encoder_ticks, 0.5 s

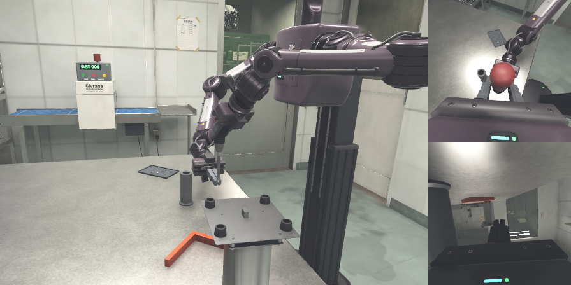R joints 60 21 -115 75 15 32 -121, 431 141 84, -5 98 -20, -100 -5 0, 2. L joints 59 78 -64 126 -51 9 67, 431 150 247, 23 -63 -74, -94 -34 -1, 34. Torso joints 759. Base. Camera 687 989 447, -27 -93 -25, -96 27 3
2731,2290,735,2903,2215,2410,675,2,2718,2935,1318,3487,1466,2150,2810,34,759,0,0,2048

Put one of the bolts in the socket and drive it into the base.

2710,2306,785,2916,2162,2407,637,0,2712,2932,1338,3487,1449,2157,2820,0,755,0,0,2048
